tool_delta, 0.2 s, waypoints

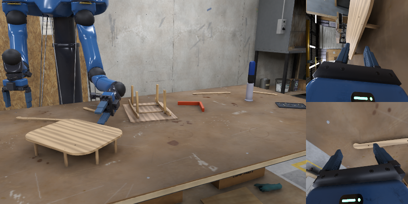R -637 338 1189, 0 100 0, 100 0 -9, 94. L -215 338 1003, -21 30 -93, 7 95 30, 44. Base. Camera 406, 0 26 96, 100 0 0

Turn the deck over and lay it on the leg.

R500500500 L500515517500500500500 B500500500
